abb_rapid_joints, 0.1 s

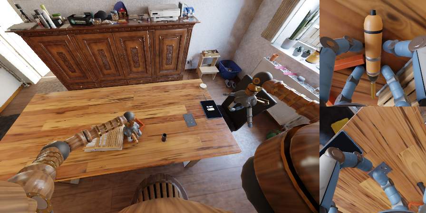R joints 93 77 -95 104 76 -87 -83, 518 -632 317, 1 -1 -100, -9 100 -1, 9, tips 0 -15 163, 146 0 158, 0 14 163, -146 0 158. L joints 48 50 -110 92 47 -82 40, 562 170 22, -5 9 -99, -96 28 8, 61, tips 0 40 179, 40 0 179, 0 -40 179, -40 0 179. Torso joints 512. Base. Camera 111 -14 990, 61 -9 -79, -14 -99 0
T_ROB_R: MoveAbsJ [92.7,77.2,-95.5,104.2,76.0,-87.4,-82.7], vmax, fine, tool0;
T_ROB_R: g_MoveTo 9.0;
T_ROB_R: Set_thumb [0.0,-14.5,162.7];
T_ROB_R: Set_index [145.9,-0.1,157.7];
T_ROB_R: Set_middle [0.5,14.1,162.6];
T_ROB_R: Set_ring [-145.9,-0.1,157.7];
T_ROB_L: MoveAbsJ [47.7,49.6,-109.7,91.9,47.2,-82.1,40.2], vmax, fine, tool0;
T_ROB_L: g_MoveTo 60.6;
T_ROB_L: Set_thumb [0.0,40.5,178.6];
T_ROB_L: Set_index [39.9,-0.1,178.7];
T_ROB_L: Set_middle [-0.2,-39.8,178.8];
T_ROB_L: Set_ring [-40.1,0.0,179.1];
Set_torso [512.3];
Set_base [0.0,0.0,0.0];

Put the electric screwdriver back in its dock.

T_ROB_R: g_MoveTo 9.2;
T_ROB_R: Set_thumb [0.0,-14.6,162.8];
T_ROB_R: Set_index [146.0,-0.1,157.8];
T_ROB_R: Set_middle [0.4,14.4,162.8];
T_ROB_R: Set_ring [-145.9,-0.2,157.9];
T_ROB_L: MoveAbsJ [47.7,49.5,-109.8,91.5,47.0,-81.8,40.0], vmax, fine, tool0;
T_ROB_L: g_MoveTo 61.1;
T_ROB_L: Set_index [39.9,-0.1,179.1];
T_ROB_L: Set_middle [-0.2,-40.2,178.9];
T_ROB_L: Set_ring [-40.5,0.0,179.2];
Set_base [0.0,-0.1,0.0];
